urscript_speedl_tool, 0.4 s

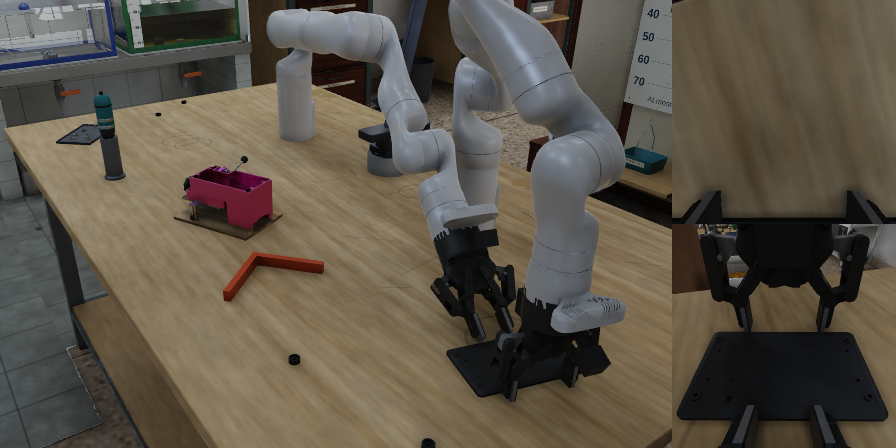R 226 563 783, 26 57 -78, -95 0 -31, 39. L 267 573 658, 0 100 0, -95 0 -31, 83. Camera 586, 0 46 89, 100 0 0

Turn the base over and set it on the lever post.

speedl(in_tool([0.001, 0.000, 0.000, 0.00, 0.00, 0.00]), a=5) # right
rq_move(140) # right
speedl(in_tool([-0.009, 0.001, -0.005, 0.00, 0.00, 0.00]), a=5) # left
rq_move(9) # left
